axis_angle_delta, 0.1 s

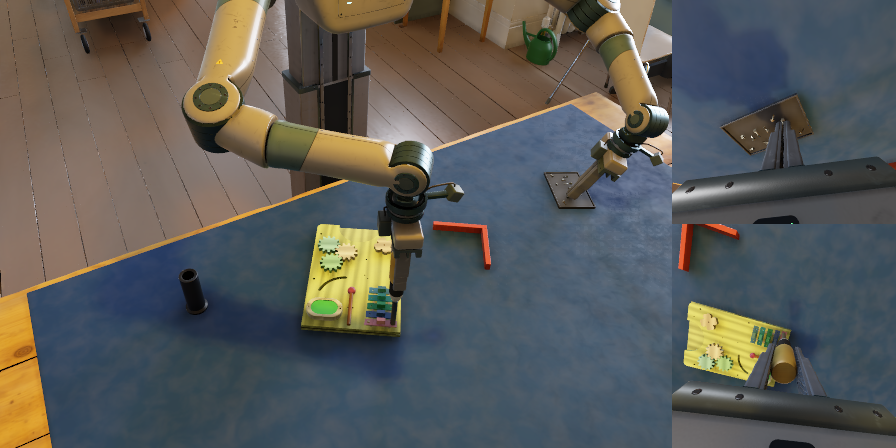R 654 -245 934, 1 0 -100, 90 -44 0, 34. L 525 407 779, -25 -26 -93, 71 -70 0, 2. Base. Camera 1206 -673 1736, -64 34 -69, 47 88 0

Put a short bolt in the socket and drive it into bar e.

right position: 0.0 -0.2 -0.2; rotation: 0.99 0.17 0.00 0.9; gripper: 0.0
left position: 0.0 0.0 0.0; gripper: 0.0
base: 0.0 0.0 0.0
